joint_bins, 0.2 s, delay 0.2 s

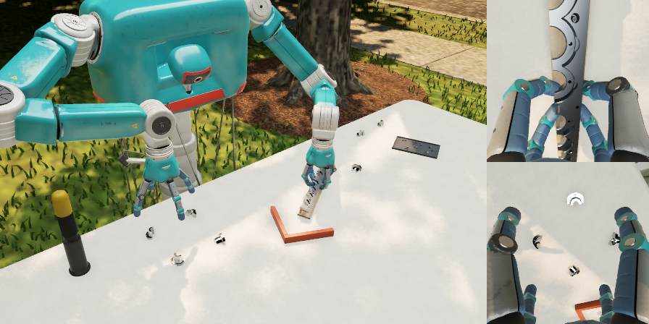R joints 64 61 -79 128 72 -79 -8, 331 -221 129, 0 0 -100, 0 100 0, 126, tips 0 -73 123, 72 0 123, 0 72 123, -72 0 123. L joints 28 37 -40 102 -135 97 123, 399 242 21, 0 0 -100, 26 97 0, 28, tips 0 22 120, 19 0 119, 0 -19 119, -21 0 120. Torso joints 485. Base. Camera 1072 -571 734, -67 53 -53, 62 79 0

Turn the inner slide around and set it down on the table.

128 128 128 128 128 128 128 255 128 128 128 128 128 128 128 128 128 128 128 128 128 127 128 127 128 127 127 27 128 129 129 128 128 129 128 128 128 128 128 128 128 128 128 128
